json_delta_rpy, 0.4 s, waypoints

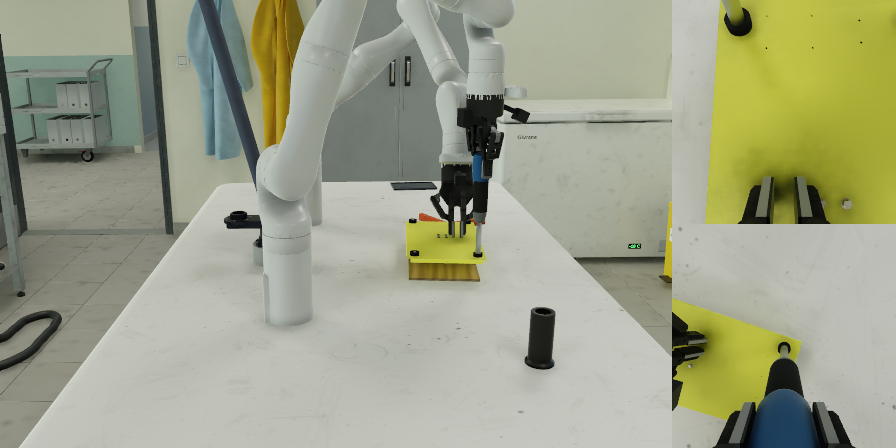R 456 -143 1017, 1 1 -100, 24 -97 0, 37. L 431 -8 843, -3 -37 -93, -100 9 0, 13. Camera 166 -1569 1303, -1 96 -28, 100 1 -1

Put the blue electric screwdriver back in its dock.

{"right": {"position": {"x": 1.1, "y": -0.5, "z": 3.2}, "rotation": {"roll": -0.2, "pitch": 0.4, "yaw": 0.0}, "grip": 0.00}, "left": {"position": {"x": 0.5, "y": 0.9, "z": -3.5}, "rotation": {"roll": 0.0, "pitch": 0.1, "yaw": 0.1}}}
